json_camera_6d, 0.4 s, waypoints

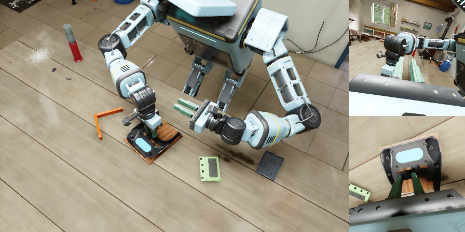R -92 67 1185, 9 63 77, -70 -51 50, 26. L 17 -41 1017, -84 -43 32, 54 -67 51, 18. Base. Camera 1062, -1 -60 -80
{"right": {"position": [-0.092, 0.067, 1.185], "rotation": [-0.705, 0.585, -0.401, -0.704, -0.509, 0.495], "gripper": 0.026}, "left": {"position": [0.017, -0.041, 1.017], "rotation": [0.006, -0.600, -0.800, 0.537, -0.674, 0.508], "gripper": 0.018}, "base": [0.000, 0.000, 0.000]}

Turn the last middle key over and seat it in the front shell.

{"right": {"position": [-0.092, 0.084, 1.202], "rotation": [-0.715, 0.568, -0.409, -0.699, -0.560, 0.444], "gripper": 0.021}, "left": {"position": [0.017, -0.041, 1.017], "rotation": [0.005, -0.600, -0.800, 0.536, -0.674, 0.508], "gripper": 0.018}, "base": [0.000, 0.000, 0.000]}
